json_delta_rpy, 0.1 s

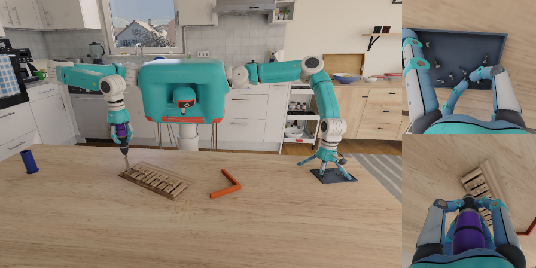R 402 -183 178, -1 0 -100, 17 98 0, 29, tips 0 -20 123, 20 0 122, 0 22 122, -22 0 122. L 293 639 2, 0 0 -100, 87 -49 0, 8, tips 0 11 111, 96 0 109, 0 -11 110, -95 0 110. Base. Camera 1140 234 535, -91 -12 -40, -13 99 -2

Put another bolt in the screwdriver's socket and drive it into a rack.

{"right": {"grip": 0.11}, "left": {"grip": 0.07}}
